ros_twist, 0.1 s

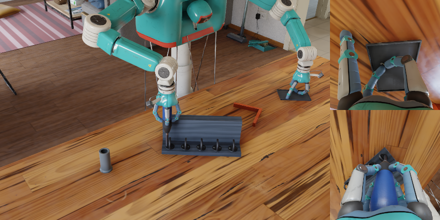R 390 -465 910, 0 1 -100, -75 66 0, 28, tips 0 -20 123, 20 0 122, 0 21 123, -22 0 122. L 511 321 765, 0 -1 -100, 100 -10 0, 3, tips 0 8 111, 86 0 117, 0 -9 111, -85 0 116. Base. Camera 1240 -1269 1702, -62 57 -54, 68 73 0

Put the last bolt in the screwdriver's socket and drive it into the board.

right_twist: {linear: {x: 0.000, y: 0.000, z: 0.000}, angular: {x: 0.00, y: 0.00, z: 0.00}}
right_gripper: {position: 0.013}
right_thumb: {thumb_x: 0.000, thumb_y: 0.000, thumb_z: 0.000}
right_index: {index_x: 0.000, index_y: 0.000, index_z: 0.000}
right_middle: {middle_x: 0.000, middle_y: 0.000, middle_z: 0.000}
right_ring: {ring_x: 0.000, ring_y: 0.000, ring_z: 0.000}
left_twist: {linear: {x: 0.006, y: 0.008, z: -0.011}, angular: {x: 0.00, y: 0.00, z: 0.00}}
left_gripper: {position: 0.003}
left_thumb: {thumb_x: 0.000, thumb_y: 0.000, thumb_z: 0.000}
left_index: {index_x: 0.000, index_y: 0.000, index_z: 0.000}
left_middle: {middle_x: 0.000, middle_y: 0.000, middle_z: 0.000}
left_ring: {ring_x: 0.000, ring_y: 0.000, ring_z: 0.000}
cmd_vel: {linear: {x: 0.000, y: 0.000}, angular: {z: 0.00}}
